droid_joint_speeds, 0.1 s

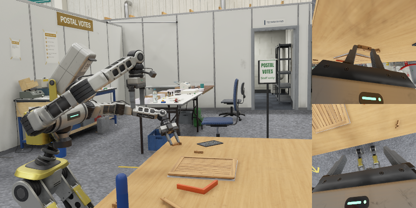R joints 117 8 -79 60 -72 115 -122, 463 -37 362, 0 0 -100, 0 -100 0, 110. L joints 61 78 -72 59 -48 62 91, 484 531 53, 49 -45 -75, 77 62 14, 40. Torso joints 308. Base. Camera 973 -1409 529, -29 95 -12, 96 29 -4

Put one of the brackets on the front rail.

[0.00, 0.00, 0.00, -0.01, 0.00, 0.00, 0.00, 0.00, 0.09, 0.00, 0.01, 0.31, -0.39, -0.13, -0.22, 0.73, 0.000, 0.000, 0.000, 0.00]
